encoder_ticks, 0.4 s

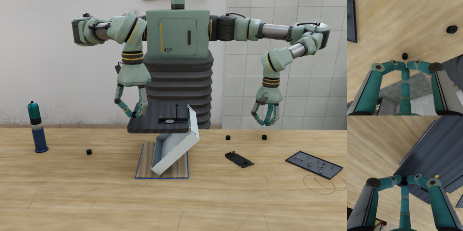R joints 94 17 -87 66 -127 116 90, 611 -109 203, 1 0 -100, -17 98 0, 13, tips 0 -17 145, 12 6 144, -12 6 144. L joints 85 71 -102 125 -129 92 -62, 370 346 69, 0 -1 -100, 0 -100 1, 3, tips 0 13 141, 7 -3 139, -7 -3 139. Torso joints 329. Base. Camera 1417 38 515, -93 -4 -37, -4 100 -1
3114,2247,1055,2797,598,3364,3069,13,0,-17,145,12,6,144,-12,6,144,3014,2851,889,3466,586,3099,1343,3,0,13,141,7,-3,139,-7,-3,139,329,0,0,2048

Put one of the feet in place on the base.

3112,2247,1056,2800,595,3361,3076,0,0,-12,142,5,3,140,-4,2,140,2964,2847,878,3441,564,3044,1354,34,0,25,147,21,-12,147,-21,-13,147,329,0,0,2048
